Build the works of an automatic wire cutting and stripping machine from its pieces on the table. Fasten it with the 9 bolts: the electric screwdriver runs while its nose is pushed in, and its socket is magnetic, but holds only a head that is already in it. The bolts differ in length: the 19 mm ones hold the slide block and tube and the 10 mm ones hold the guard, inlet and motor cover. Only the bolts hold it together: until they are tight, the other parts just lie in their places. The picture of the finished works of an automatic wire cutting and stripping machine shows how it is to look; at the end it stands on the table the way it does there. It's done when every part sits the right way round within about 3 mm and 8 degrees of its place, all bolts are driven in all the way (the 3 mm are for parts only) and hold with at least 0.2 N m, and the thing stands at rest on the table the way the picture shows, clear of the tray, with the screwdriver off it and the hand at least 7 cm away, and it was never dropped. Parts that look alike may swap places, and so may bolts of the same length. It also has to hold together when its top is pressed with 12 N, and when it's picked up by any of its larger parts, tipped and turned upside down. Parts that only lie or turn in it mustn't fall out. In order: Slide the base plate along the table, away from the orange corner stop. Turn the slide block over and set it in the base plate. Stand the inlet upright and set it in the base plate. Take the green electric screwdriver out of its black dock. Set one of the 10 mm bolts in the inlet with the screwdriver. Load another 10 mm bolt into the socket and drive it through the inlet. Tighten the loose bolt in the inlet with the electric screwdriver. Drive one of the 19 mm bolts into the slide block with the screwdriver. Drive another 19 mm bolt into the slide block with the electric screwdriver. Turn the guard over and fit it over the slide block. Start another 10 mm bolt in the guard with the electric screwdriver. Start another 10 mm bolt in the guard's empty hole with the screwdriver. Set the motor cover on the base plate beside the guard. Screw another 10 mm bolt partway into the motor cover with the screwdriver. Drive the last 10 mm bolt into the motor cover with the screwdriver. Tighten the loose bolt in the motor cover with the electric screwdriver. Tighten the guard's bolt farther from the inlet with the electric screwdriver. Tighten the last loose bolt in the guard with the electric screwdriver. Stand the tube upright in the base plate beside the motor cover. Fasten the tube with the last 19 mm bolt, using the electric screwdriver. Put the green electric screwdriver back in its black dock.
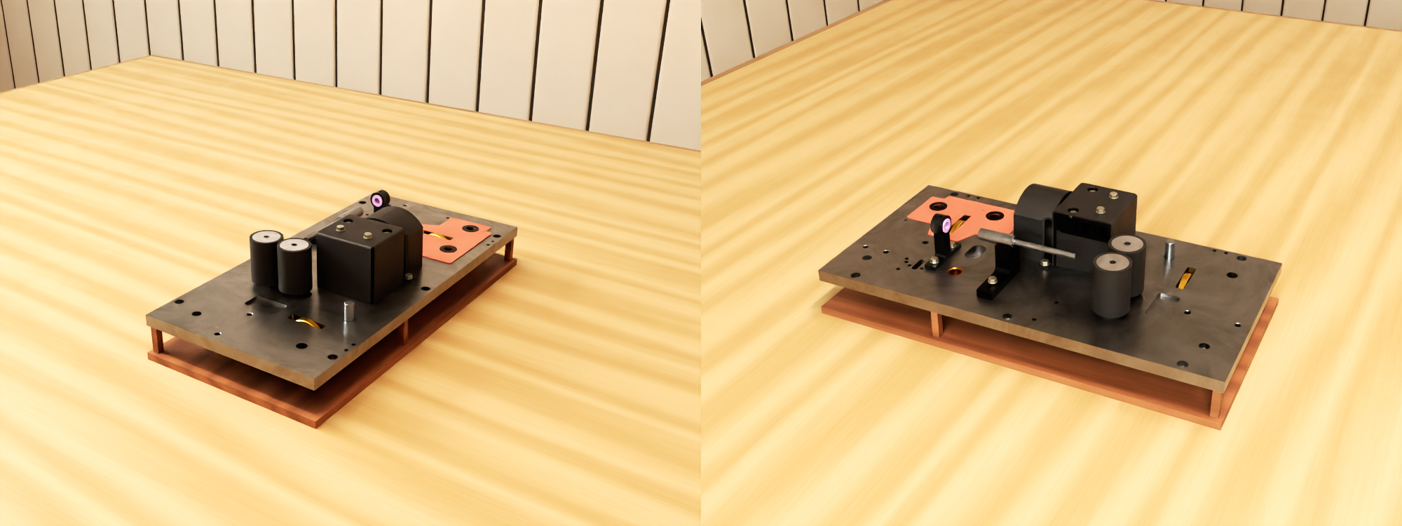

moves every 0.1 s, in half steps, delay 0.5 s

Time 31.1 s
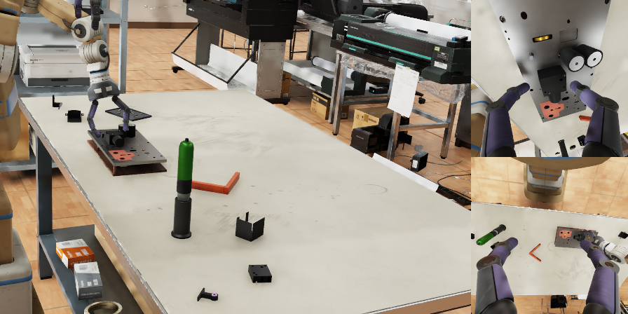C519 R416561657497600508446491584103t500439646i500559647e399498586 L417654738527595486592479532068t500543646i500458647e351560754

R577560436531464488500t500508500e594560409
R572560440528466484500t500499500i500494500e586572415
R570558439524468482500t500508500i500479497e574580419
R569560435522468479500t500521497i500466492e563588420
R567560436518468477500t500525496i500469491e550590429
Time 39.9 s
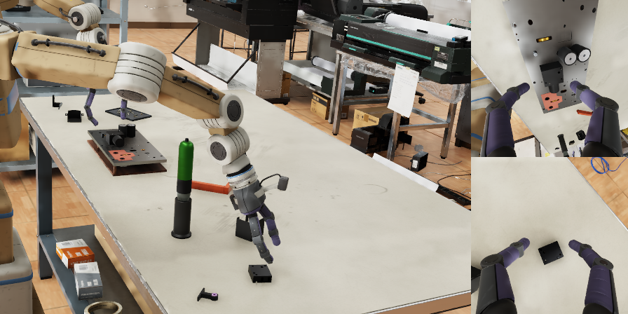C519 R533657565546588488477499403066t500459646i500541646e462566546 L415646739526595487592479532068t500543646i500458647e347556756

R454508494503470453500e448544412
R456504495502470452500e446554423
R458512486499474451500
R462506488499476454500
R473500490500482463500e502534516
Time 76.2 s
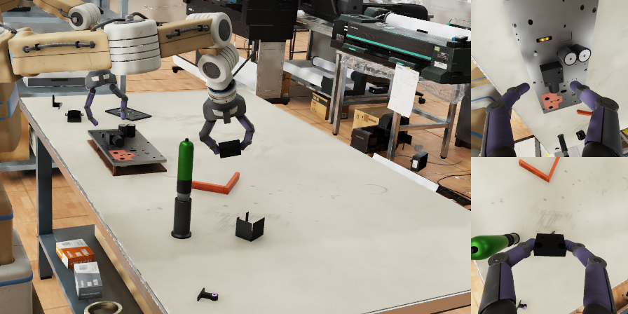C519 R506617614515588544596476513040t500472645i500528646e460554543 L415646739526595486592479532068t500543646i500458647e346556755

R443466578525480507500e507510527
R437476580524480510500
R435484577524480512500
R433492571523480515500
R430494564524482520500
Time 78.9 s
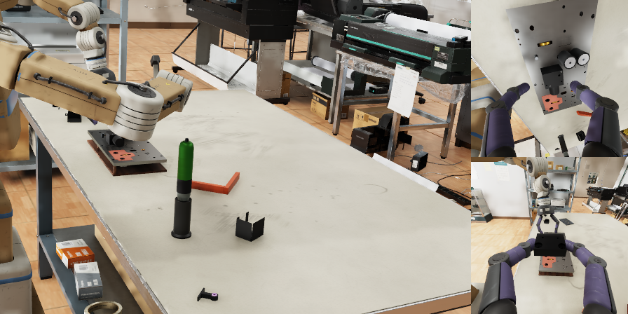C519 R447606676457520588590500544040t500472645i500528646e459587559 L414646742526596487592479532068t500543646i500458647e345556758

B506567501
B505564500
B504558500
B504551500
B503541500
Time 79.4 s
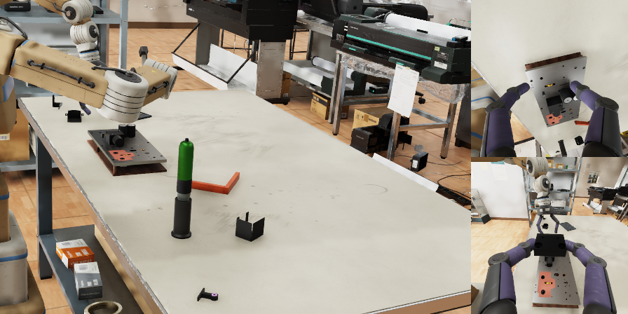C519 R435606704457520588590500544040t500472645i500528646e449587584 L402646770527595487592479532068t500543646i500458647e335556783

B502531500
B501517501
hold
hold
hold
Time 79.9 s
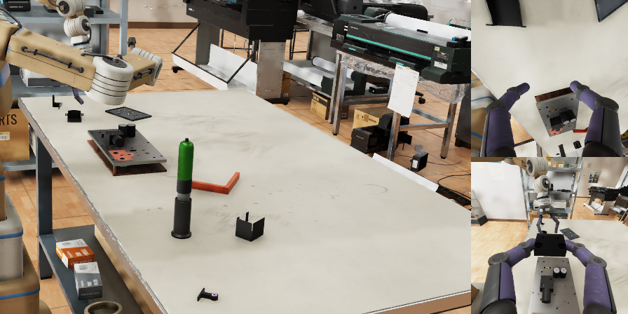C519 R424606732457520588590500544040t500472645i500528646e437587612 L391646798527595486592479532068t500543646i500458647e323556812

hold
hold
hold
hold
hold
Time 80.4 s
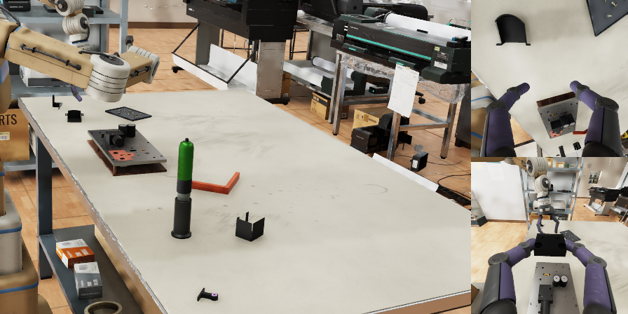C519 R422606737457520588590500544040t500472645i500528646e434587620 L388646803527596487592479532068t500543646i500458647e320556819

hold
hold
hold
hold
hold
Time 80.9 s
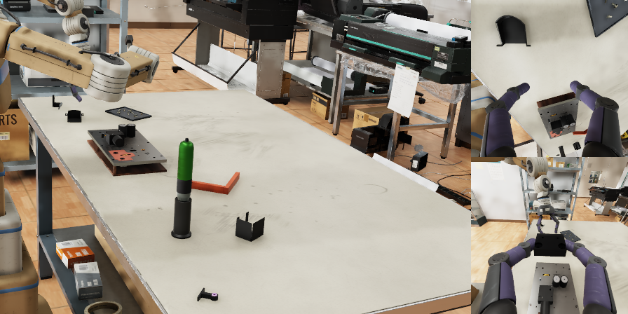C519 R421606738457520588590500544040t500472645i500528646e434587621 L388646803527595486592479532068t500543646i500458647e320556819

R498506497
R498516497
R498536497
R499552496
R496572495
R496582498
R496588498
R499588496i500467488
R498584494
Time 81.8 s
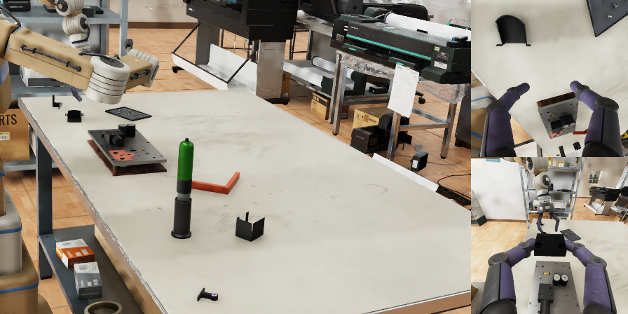C519 R421610738457520588590500544040t500472645i500528646e433588621 L388646803527595487592479532068t500543646i500458647e320556819

R496580495
R496564498
R494552499t500522493i500468488
R496538501
R498522501
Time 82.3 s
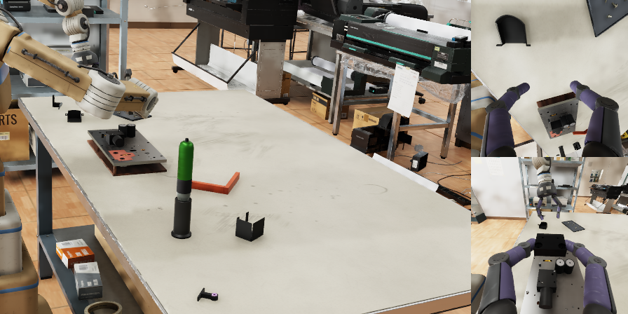C519 R421631737456520588590500544040t500472645i500528646e430598624 L388646803527595487592479532068t500543646i500458647e320556819

Rt500521493
Ri500469489
R499496496
hold
hold
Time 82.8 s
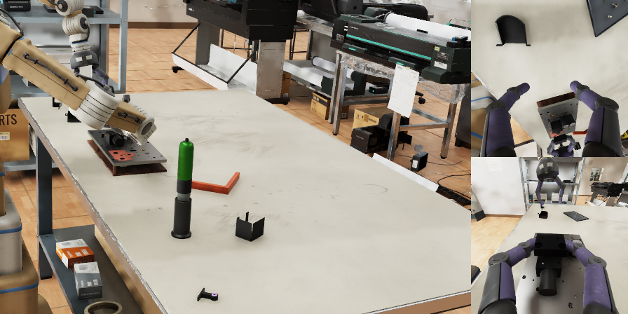C519 R420648737456520588590500544040t500472645i500528646e425606629 L388646803527595487592479532068t500543646i500458647e320556819

hold
hold
hold
hold
hold
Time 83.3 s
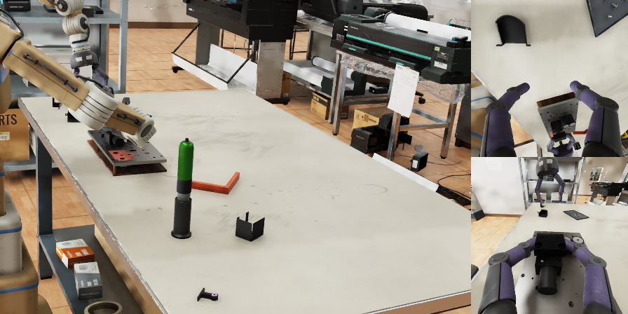C519 R420650737457520588590500544040t500472645i500528646e425606630 L388646803527595486592479532068t500543646i500458647e320556819

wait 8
R499498498
hold
R498500497
R498502497
R498506497500502500500
R496508498
R496506498503502500500
R498506497
R498506497
R498504497
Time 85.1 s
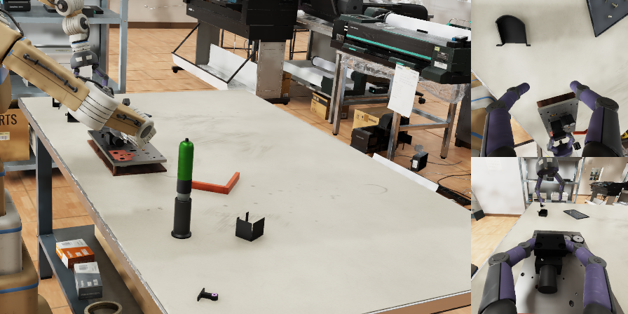C519 R420651737457520588590500544040t500472645i500528646e425606630 L388646803527595487592479532068t500543646i500458647e320556819

R499502498
hold
R499500498
hold
R499496498
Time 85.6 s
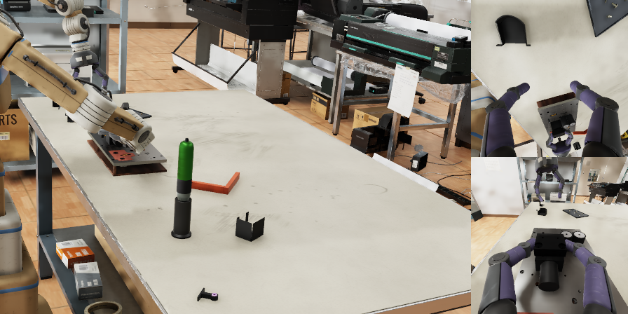C519 R420653737458519589590500543040t500472645i500528646e424608630 L388646803527595487592479532068t500543646i500458647e320556819

Ri500470489
hold
hold
hold
hold
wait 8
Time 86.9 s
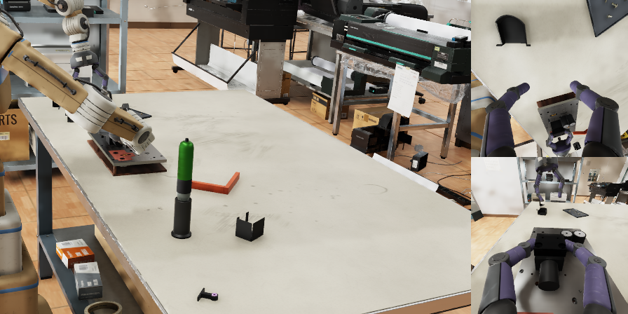C519 R420654737458519589590500543040t500472645i500528646e423608631 L388646803527595487592479532068t500543646i500458647e320556819

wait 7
R498500497
hold
R497502500
hold
R496500501
R494498499i500469489
R496500495
R498500494i500470489
R501500494t500520493
R502500496
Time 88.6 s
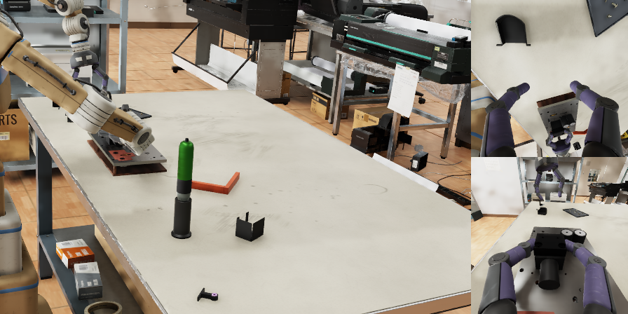C519 R420654737458519589590500543039t500472645i500528646e423609631 L388646803527595487592479532068t500543646i500458647e320556819

R503498500500498500500t500519494
R501498502500496500500t500518494i500473491
R498500501500494500500t500518495i500475492
R496500501500498500500t500517495i500477493
R494498499500502500500i500478494
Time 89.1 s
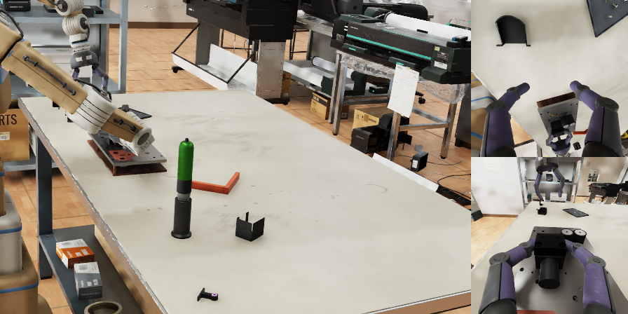C519 R420654737458519589590500543036t500474645i500526646e423609631 L388646803527595486592479533068t500543646i500458647e320556819

R493498498498506501500t500516495i500479494
R495498496498508501500i500480494
R496500498500506500500t500514495i500480494
R499500498500500500500t500514496i500481494
R499498498500496500500t500513496
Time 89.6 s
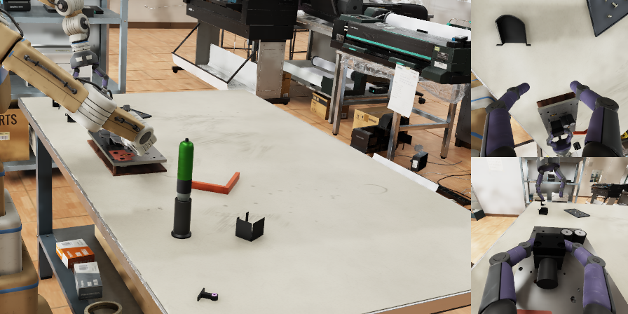C519 R421654737456519588590499544036t500473646i500525645e423608633 L388646803527595487592479532068t500543646i500458647e320556819

hold
R497500500
Rt500512497i500482495
hold
hold
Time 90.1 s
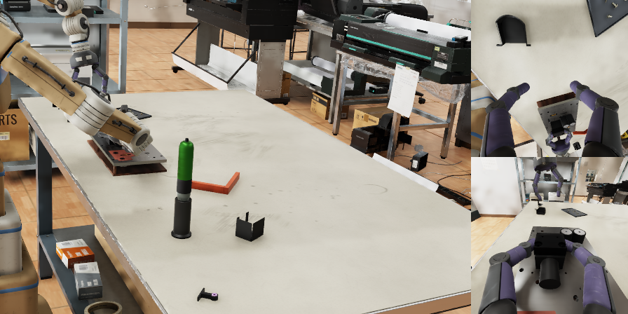C519 R420655737459519589591499541037t500473645i500526646e423610630 L388646803527595487592479532068t500543646i500458647e320556819

Ri500483496
Rt500511497i500484496e473532527
Rt500510497i500485496
Ri500489497
Rt500510497
Ri500489497
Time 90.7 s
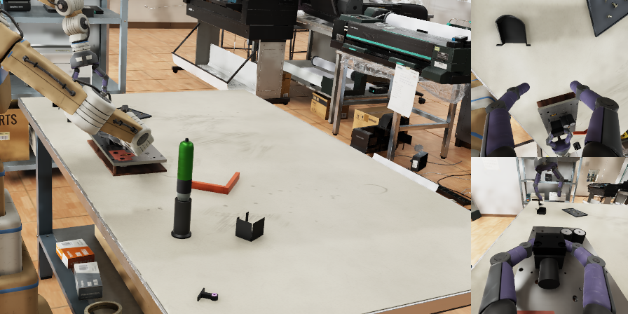C519 R420655737459519589591499542034t500474645i500525645e423609631 L388646803527595487592479532068t500543646i500458647e320556819

Rt500509498
hold
hold
Ri500488497
hold
Ri500489498
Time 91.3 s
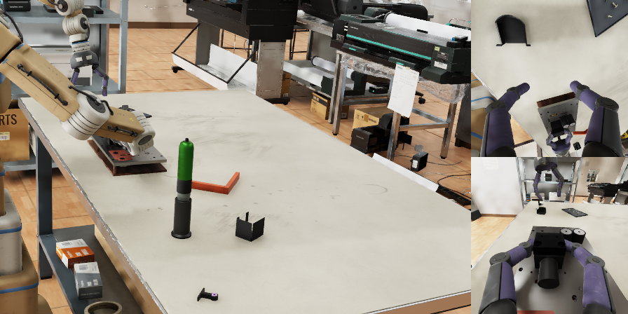C519 R420655737459519589591499542035t500474646i500525645e419613633 L388646803527595487592479532068t500543646i500458647e320556819

hold
hold
Rt500508498i500490498
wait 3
Rt500507498i500491498
R498500497
R497500500
Rt500508498i500490498
R494500499
R493502498i500490498
R494500495
R495500494498498501500
R498502494
R499502496t500507498i500490498
R500502497500498500500t500506498
R502500499500496500500i500491498
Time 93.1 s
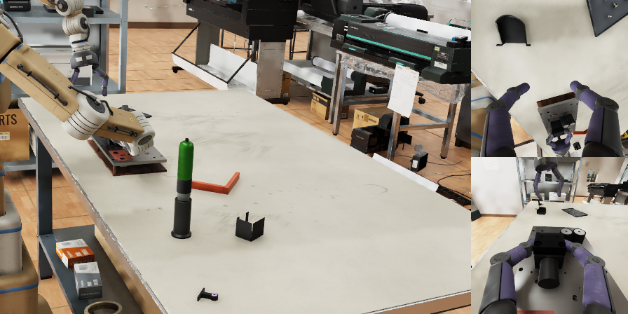C519 R420655737459519589591499542035t500474646i500525646e419614633 L388646803527595487592479532068t500543646i500458647e320556819

R498500501498494501500
R496500501498494501500t500508498i500491498
R494500499498498501500t500511497i500490498
R493500498500504500500t500513496i500488497
R492500496500508500500
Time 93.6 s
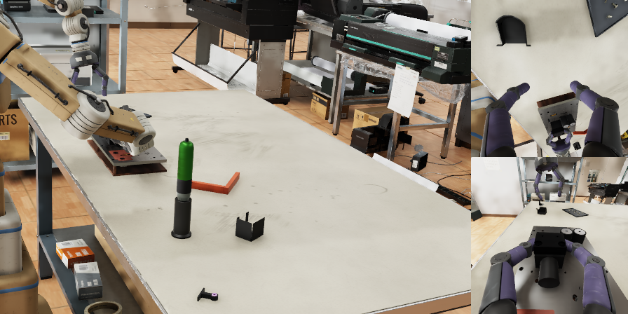C519 R420655737458519589590499543036t500474646i500526646e419613633 L388646803527595487592479532068t500543646i500458647e320556819

R494500495498508501500i500487497
R498500497498502501500t500511497i500485497
R499502498500496500500t500510497
hold
R499500498500496500500t500509498i500486497
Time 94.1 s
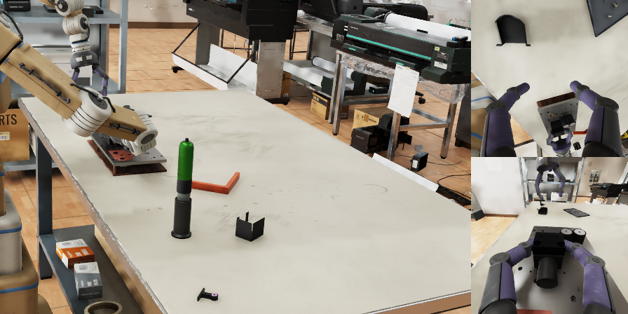C519 R421655737457518589590499544035t500473646i500525645e420613634 L388646803527595486592479532068t500543646i500458647e320556819

Ri500488497
Rt500508498
Rt500508498i500490498
Rt500507498i500491498
Ri500492498e484514529
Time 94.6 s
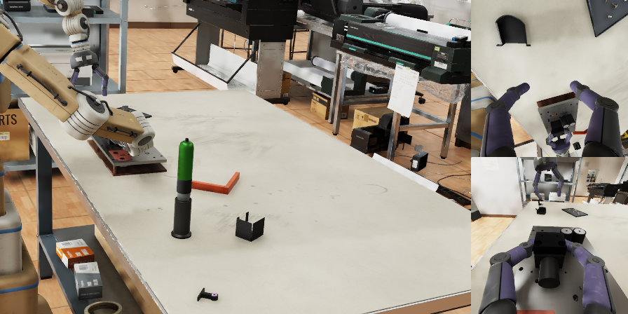C519 R420655737459518589591499542035t500474645i500525646e419614633 L388646803527595487592479532068t500543646i500458647e320556819

hold
Rt500509498
Rt500510498i500486497
hold
Rt500510497i500486496
Ri500487496
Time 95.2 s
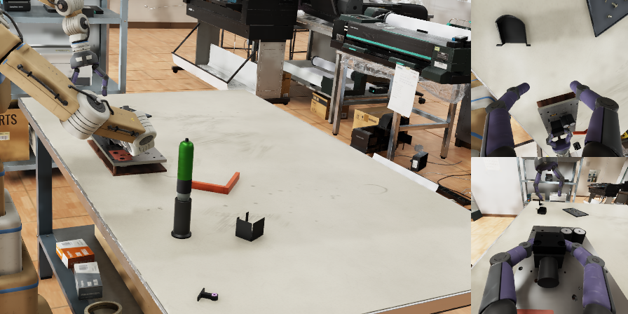C519 R421655737458519589591499542036t500472646i500525646e418614635 L388646803527595487592479532068t500543646i500458647e320556819

Rt500508498i500489497
Ri500490498
hold
Rt500506498i500492498
Rt500503499i500496499
Rt500499500i500501500
Rt500497500i500503500
Rt500496500i500505500
Rt500492500i500508500
Ri500508500
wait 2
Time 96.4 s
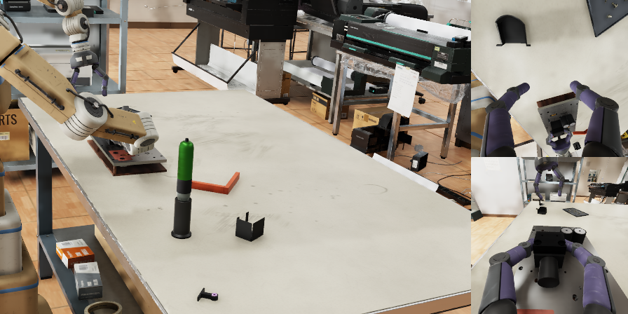C519 R421655737458519589590500543038t500472646i500527646e417615637 L388646803527595487592479532068t500543646i500458647e320556819

hold
R498496497
Ri500500501
hold
hold
